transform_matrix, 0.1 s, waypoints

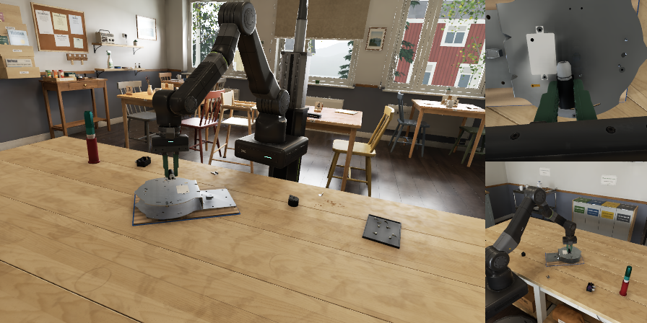R 640 -49 861, 5 7 -100, 80 -60 0, 18. Base. Camera 1258 608 1227, -80 -50 -34, -55 84 5
matrix: 0.599 0.799 0.054 0.640 0.796 -0.602 0.070 -0.049 0.088 0.001 -0.996 0.861; gripper: 0.018
base: 0.000 0.000 0.000

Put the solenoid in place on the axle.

matrix: 0.623 0.780 0.055 0.645 0.778 -0.625 0.063 -0.060 0.084 0.003 -0.996 0.847; gripper: 0.000
